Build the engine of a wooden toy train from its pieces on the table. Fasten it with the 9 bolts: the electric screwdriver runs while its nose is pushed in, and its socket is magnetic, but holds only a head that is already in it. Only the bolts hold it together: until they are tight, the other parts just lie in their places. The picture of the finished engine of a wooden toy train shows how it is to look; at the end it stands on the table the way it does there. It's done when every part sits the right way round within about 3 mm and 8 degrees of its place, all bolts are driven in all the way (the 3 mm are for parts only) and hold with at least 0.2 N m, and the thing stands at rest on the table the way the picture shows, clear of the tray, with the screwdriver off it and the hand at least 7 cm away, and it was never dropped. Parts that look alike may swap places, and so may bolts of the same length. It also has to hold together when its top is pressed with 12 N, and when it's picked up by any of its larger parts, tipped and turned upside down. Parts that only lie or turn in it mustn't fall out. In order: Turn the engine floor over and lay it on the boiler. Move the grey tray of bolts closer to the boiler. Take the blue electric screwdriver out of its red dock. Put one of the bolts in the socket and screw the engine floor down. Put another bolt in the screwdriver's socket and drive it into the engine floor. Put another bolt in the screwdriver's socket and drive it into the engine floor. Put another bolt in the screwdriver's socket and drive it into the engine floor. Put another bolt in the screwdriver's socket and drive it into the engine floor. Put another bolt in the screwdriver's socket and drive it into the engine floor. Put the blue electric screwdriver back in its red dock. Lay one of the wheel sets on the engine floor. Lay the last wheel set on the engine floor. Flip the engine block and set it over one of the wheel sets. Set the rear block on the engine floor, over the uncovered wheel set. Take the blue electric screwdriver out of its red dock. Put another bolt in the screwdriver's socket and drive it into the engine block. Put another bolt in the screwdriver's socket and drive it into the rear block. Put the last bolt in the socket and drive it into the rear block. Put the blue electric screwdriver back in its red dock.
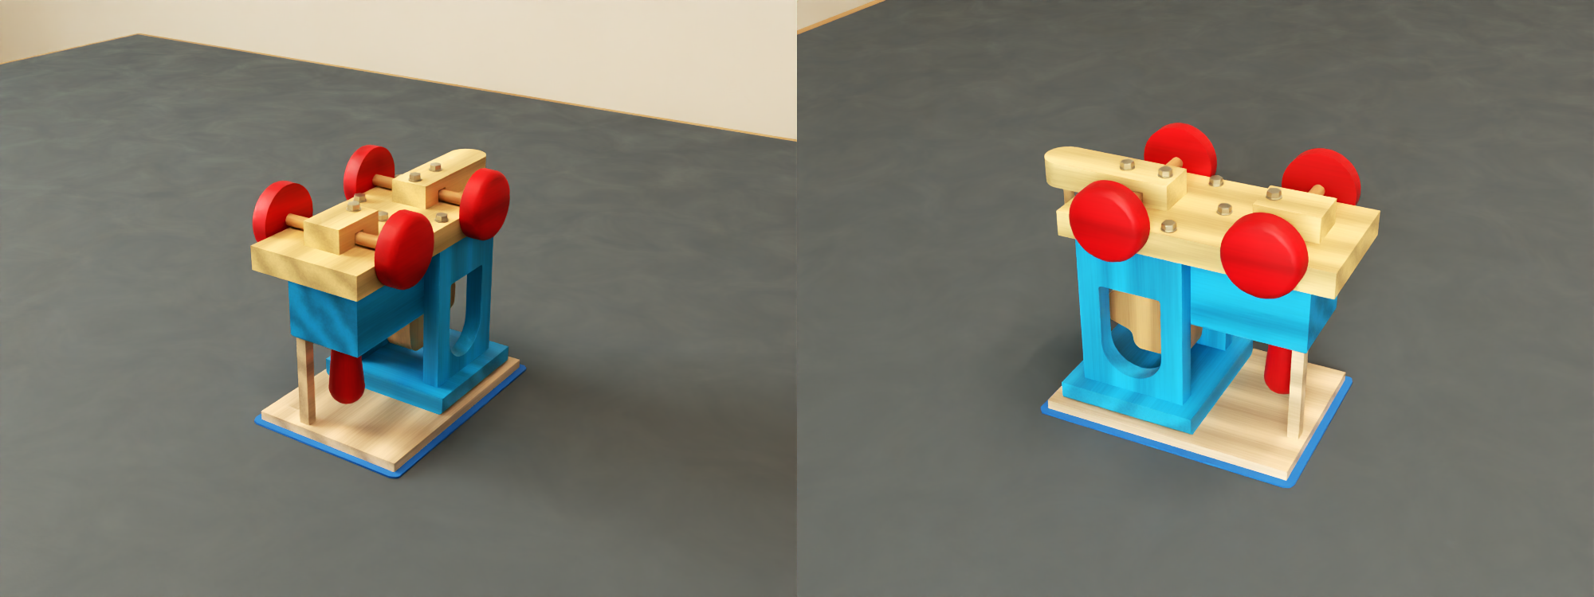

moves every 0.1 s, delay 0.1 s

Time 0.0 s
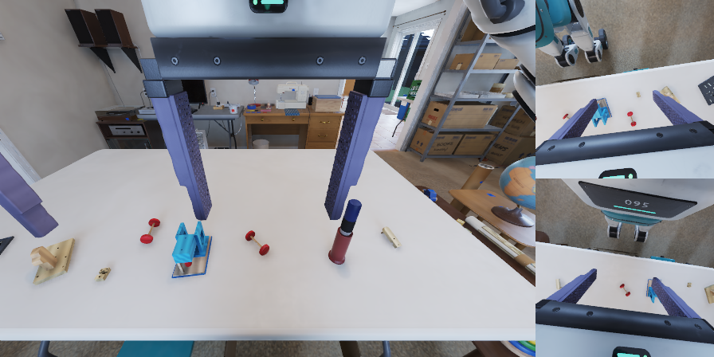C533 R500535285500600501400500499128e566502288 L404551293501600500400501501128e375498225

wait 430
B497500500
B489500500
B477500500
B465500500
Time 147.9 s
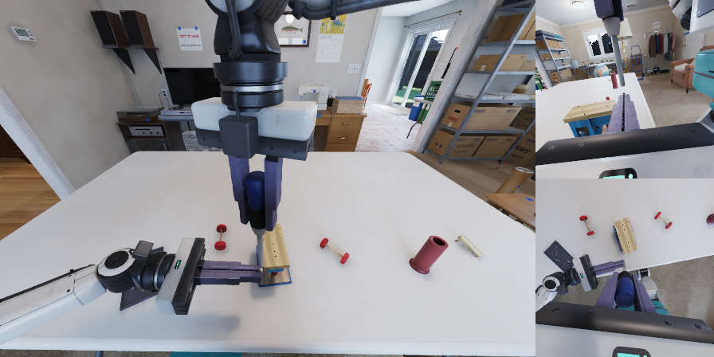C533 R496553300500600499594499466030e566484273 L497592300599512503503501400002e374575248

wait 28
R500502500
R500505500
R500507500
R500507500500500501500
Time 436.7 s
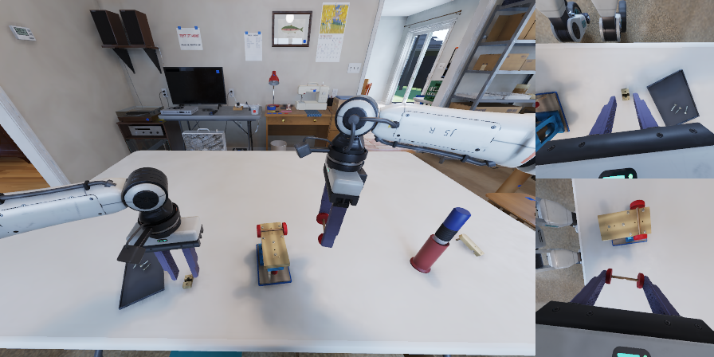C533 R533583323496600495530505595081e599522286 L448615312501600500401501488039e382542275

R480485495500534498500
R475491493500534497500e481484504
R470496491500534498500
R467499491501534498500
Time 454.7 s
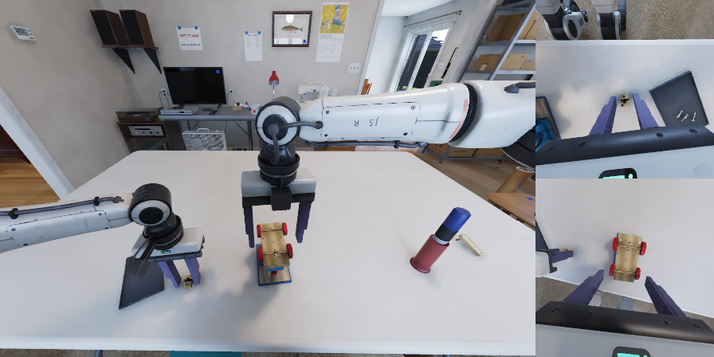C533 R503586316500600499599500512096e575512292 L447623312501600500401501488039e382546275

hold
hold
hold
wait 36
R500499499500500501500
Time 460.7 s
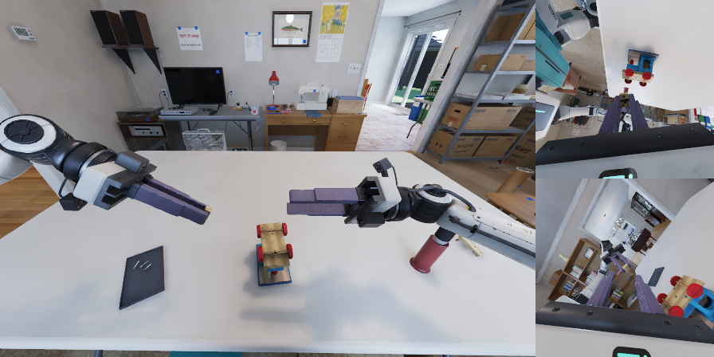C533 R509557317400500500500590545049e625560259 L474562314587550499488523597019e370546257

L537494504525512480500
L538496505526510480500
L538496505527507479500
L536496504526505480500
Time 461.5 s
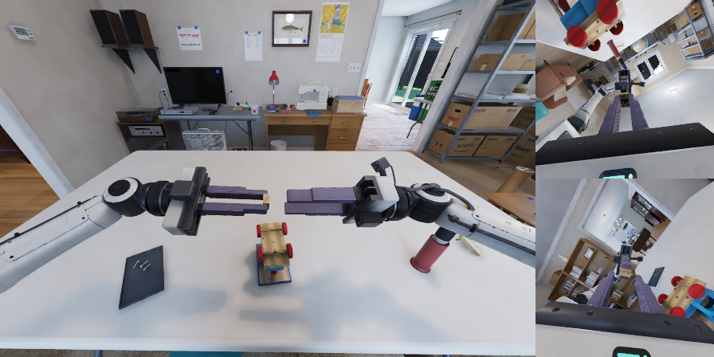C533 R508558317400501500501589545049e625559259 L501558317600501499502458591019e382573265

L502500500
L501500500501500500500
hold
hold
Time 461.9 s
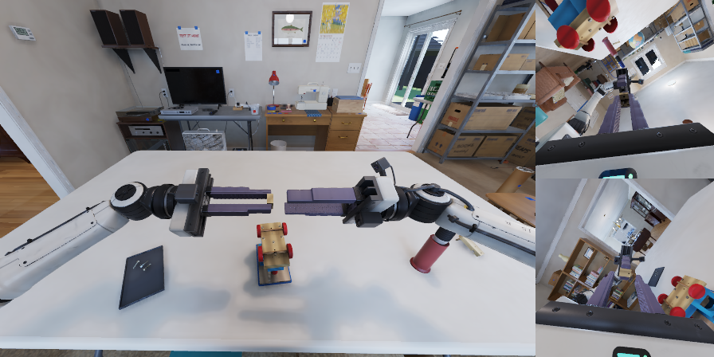C533 R508558317400501500500589545049e625559259 L502558317600500498501455589019e383574265

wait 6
R499500500
R497500501
R495500502500500501500
R492500502
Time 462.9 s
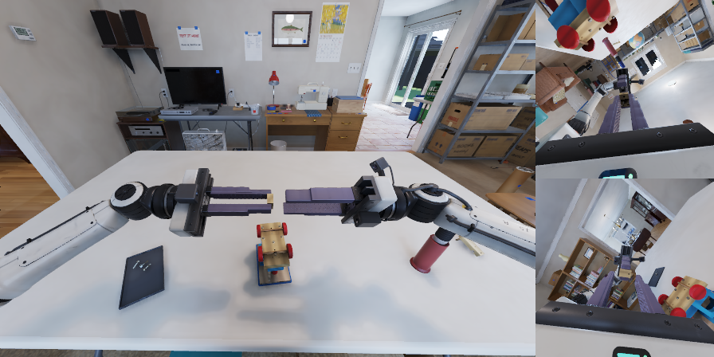C533 R507558317400500500500589545049e624560260 L502558317600500498501455589019e383574265

R490500502
R489500501
R489500501
R491500500500499500500
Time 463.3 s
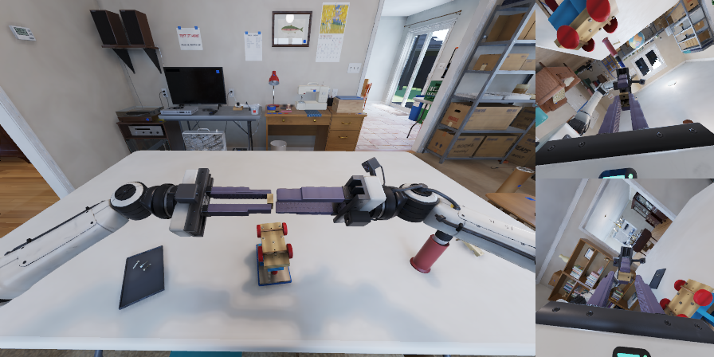C533 R502558318400500500500589545049e622561263 L502558317600500498501455589019e383574265

R493500500
hold
hold
R500500500500501500460
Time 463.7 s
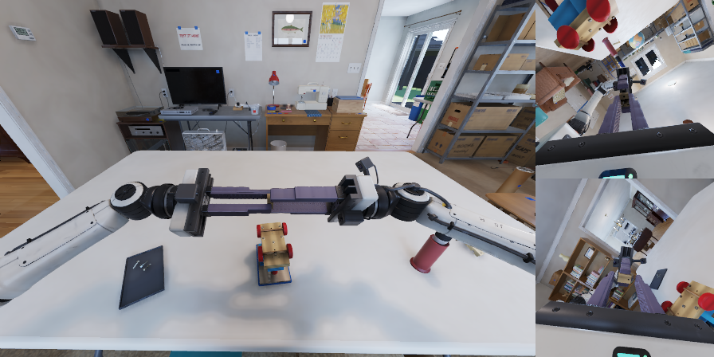C533 R501558318400500499499589545049e621561265 L502558317600500498501455589019e383574265

R500500500500500500460
R500500499500500500460
hold
R500500500500500500460
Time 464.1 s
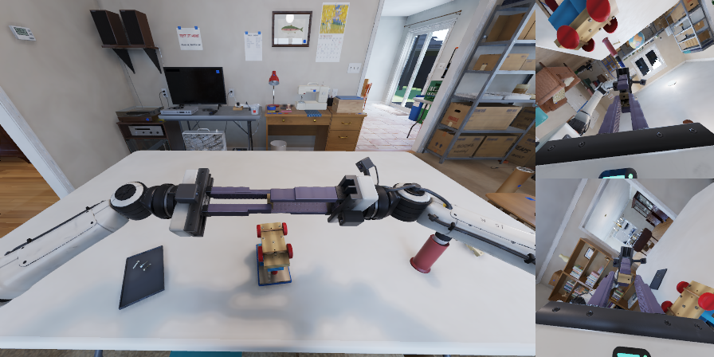C533 R501558317400500499499589545030e621561264 L502558317600500498501455589019e383574265

R500500501500500500490
R500500500500500500490
R501500500500500500490 L500500499
hold
hold
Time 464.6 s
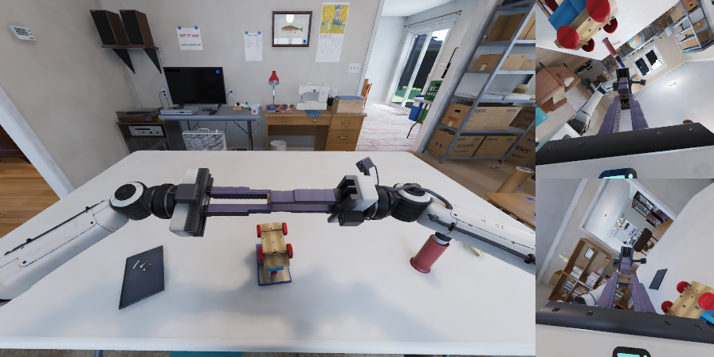C533 R501558317400500499499589545029e621561264 L502558317600500499501455589019e383574265

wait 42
L499500500500500500515
L499500500500500500514
hold
hold
R500500500
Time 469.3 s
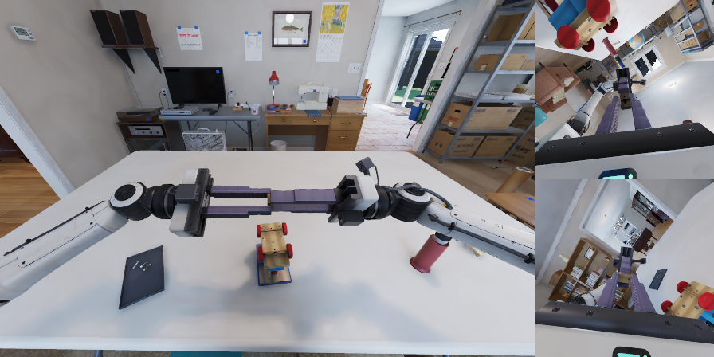C533 R501558318400500499499589545029e621561264 L502558317600500499501455589033e383574265

L500500500
hold
L498500500
L494500499
L487500499
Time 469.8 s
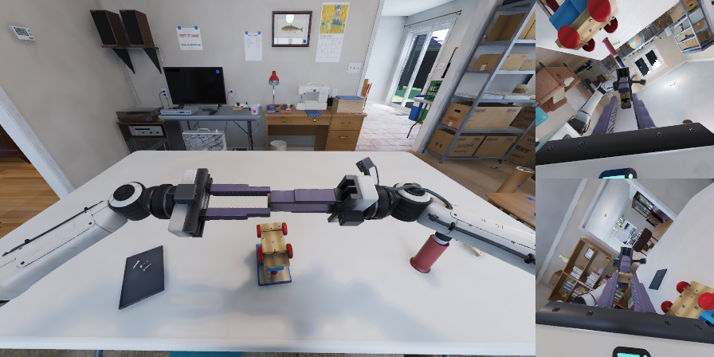C533 R501558318400500499499589545029e621561264 L501558317600500499501455589033e382574264

L480500500500501501500e494501490
R500501499 L473501501500501506500
R500503499 L469502502500500513500
R499505499502500498500 L468501502500500520500
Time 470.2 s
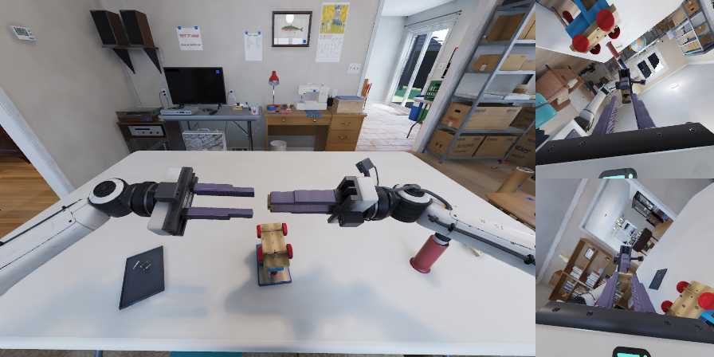C533 R501559317400500499499589545029e621562264 L490559317600510498506456589033e377570260

R498508500504500495500 L468501502500500526500
R498511499508499490500 L468502504500500530500
R499513499512498484500 L469502505500500531500
R499514499516497478500 L472501505500500528500
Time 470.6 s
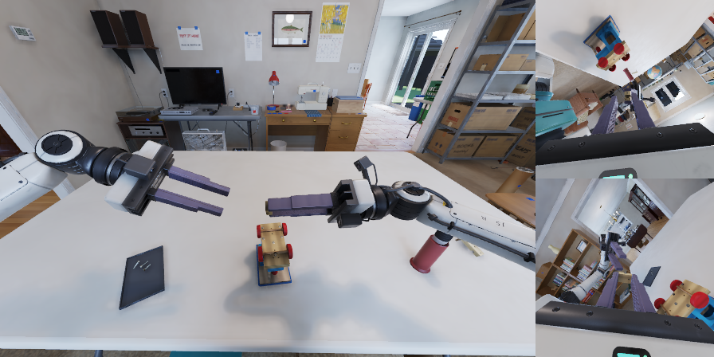C533 R500563317401514499511583555029e621557266 L476560319587550498524462589033e375555264

R500515499519495475500 L476500503500500523500
R501516500519493473500 L483500502500500516500
R501516500518491473500 L490500501500500509500
R502515500518489473500e482464520 L496500500
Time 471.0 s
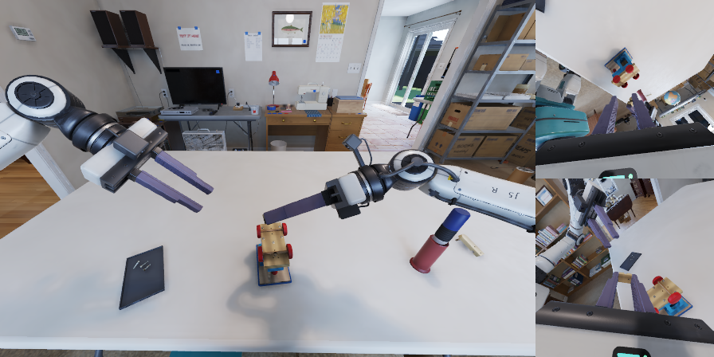C533 R500570316414551498531555578029e618543273 L467560320571570499532469589033e377547269

R503514500517487473500
R504514500515486473500
R504513499513485473500
R504512499512483473500
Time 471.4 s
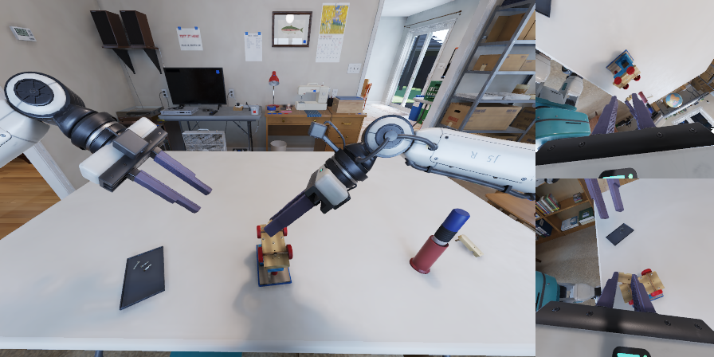C533 R501577316442582498528522593029e607529282 L467560320571570498532469589033e377548269

R504512499510482473500
R505512499508481473500
R505510500506481474500e454476514
R504509500504483477500
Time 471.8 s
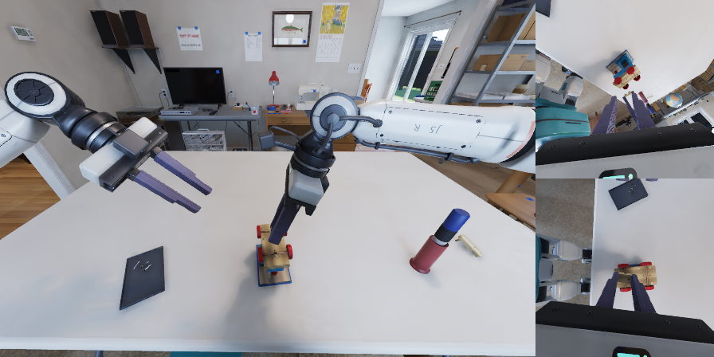C533 R503582316480598498505503600029e588518290 L467560320571570498532469589033e377547269

R503509499503485481500
R502510498502490488500
R500510498501495494500
R500513499
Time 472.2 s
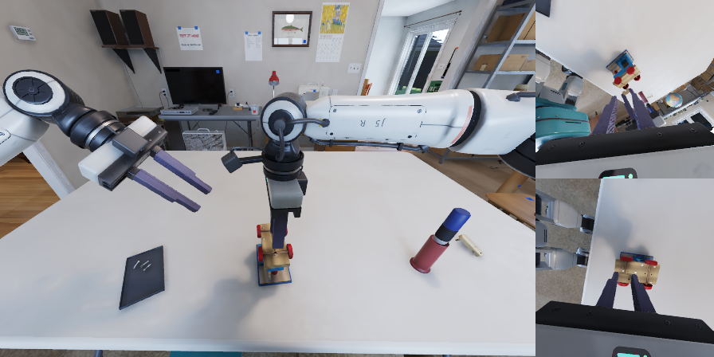C533 R504586315500600500489500599029e576515293 L467560320571570498532469589033e377547269

R499515499
R499514499
R500512500
R500507500
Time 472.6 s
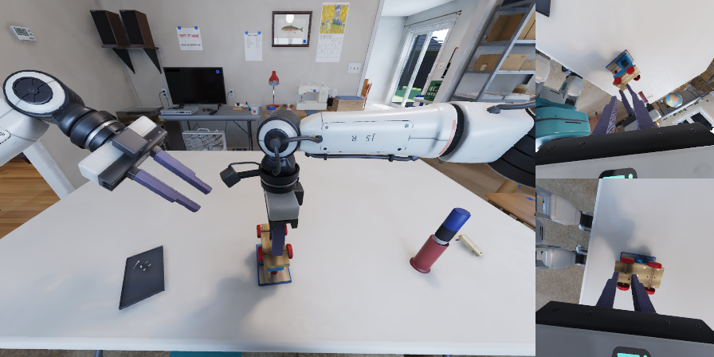C533 R504592315500600500489500599029e576518294 L467560320571570498532469589033e377547269

R500503500
hold
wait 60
R499501501
R499502501
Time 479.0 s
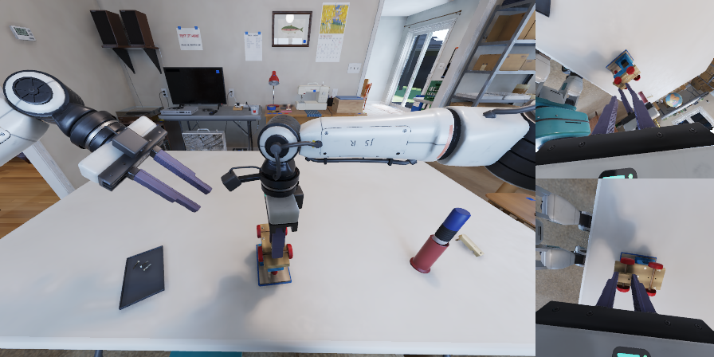C533 R504592315500600500489500599029e576519294 L467560320571570498532469589033e377547269

R500503501
R500504500
R500505500
R500505500
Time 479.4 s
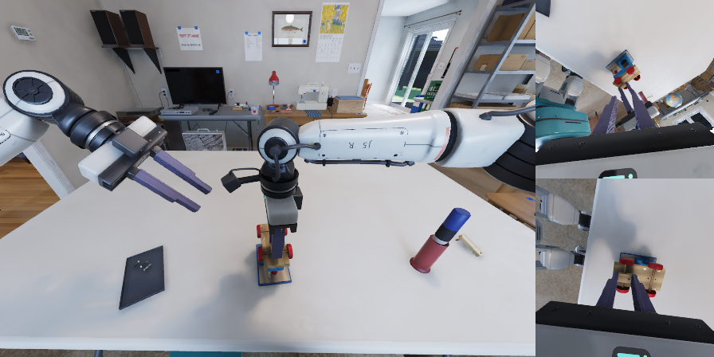C533 R504594315500600500489500599029e576520294 L467560320571570498532469589033e377547269

R500504500
R500503500
hold
R500502499
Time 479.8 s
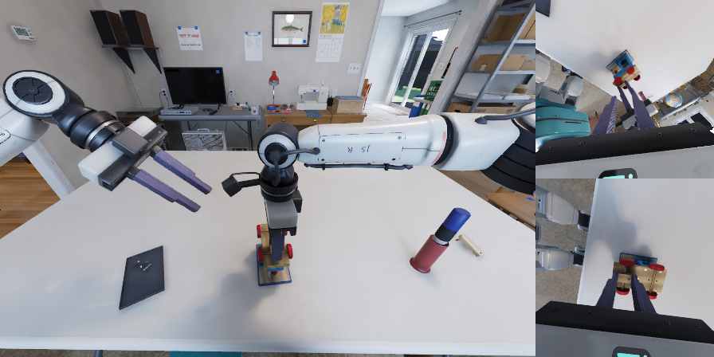C533 R504595315500600500489500599029e576520294 L467560320571570498532469589033e377547269

R500503500
R500505500
R500504500
hold
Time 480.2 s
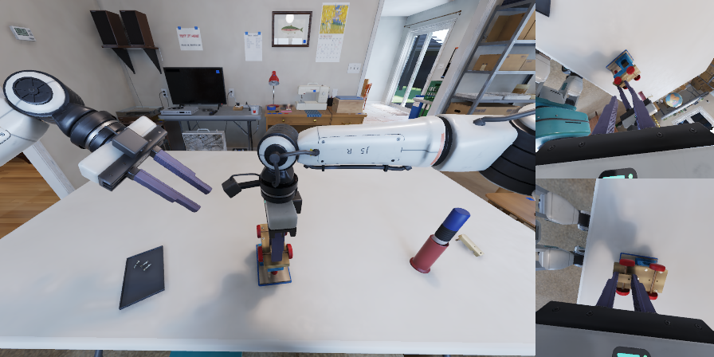C533 R504596315500600500489500599029e576521295 L467560320571570499532469589033e377547269

hold
L500500501
hold
hold
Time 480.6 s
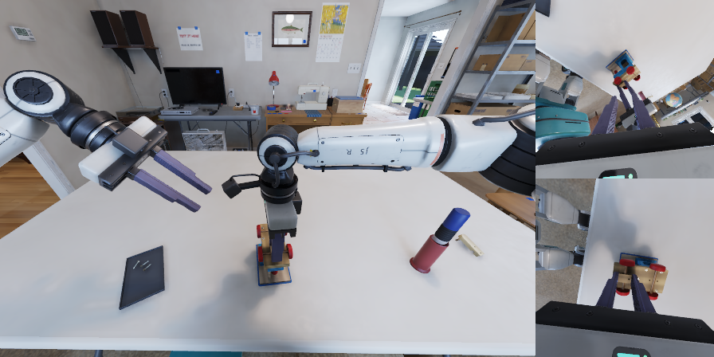C533 R504596315501600500489500599029e576521295 L467560320571570498532469589033e377547269

hold
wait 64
R500504501500499500514
R500504501500499500508
hold
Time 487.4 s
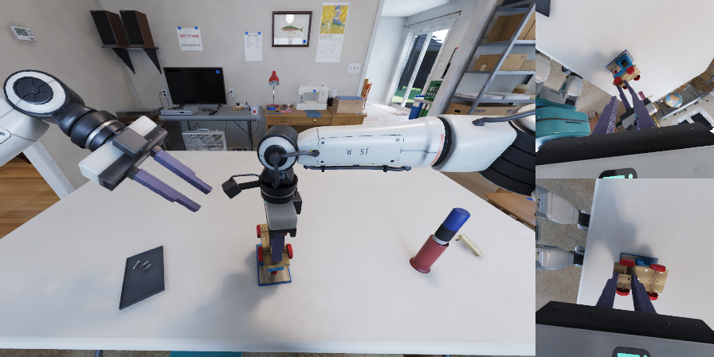C533 R504596315501600499488501599029e576521295 L467560320571570499532469589033e377547269

hold
hold
R500501500
hold
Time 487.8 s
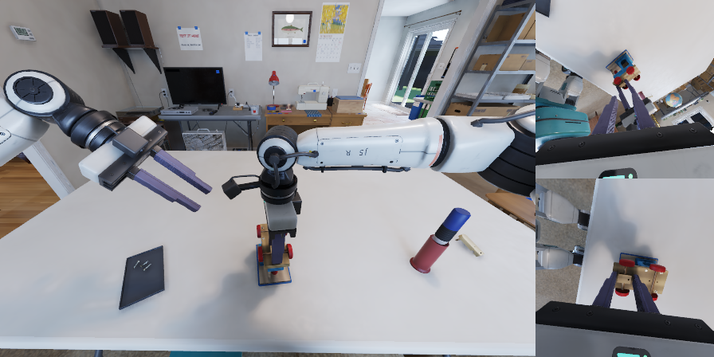C533 R504597315501600500488500599038e576521295 L467560320571570498532469589033e377547269

R500500500
R500497500
R500493500
R501487500
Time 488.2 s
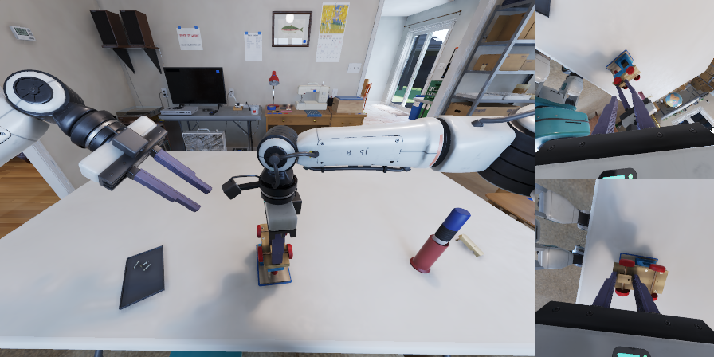C533 R504596315501600500488500599037e576520294 L467560320571570498532469589033e377547269

R502481499500501500500
R507478497501502500500
R517481493501504501500
R526486488502507501500e529488486
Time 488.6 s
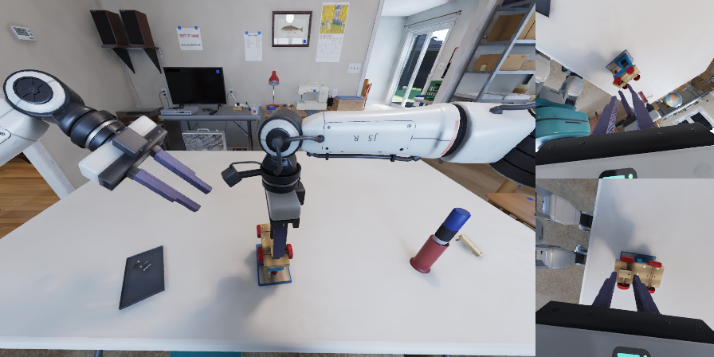C533 R508587314500600501491499600037e580516292 L467560320571570498532469589033e378547269

R534492485503509501500 Le499497499
R539496482503510501500
R543499479503511502500
R544499479503511502500
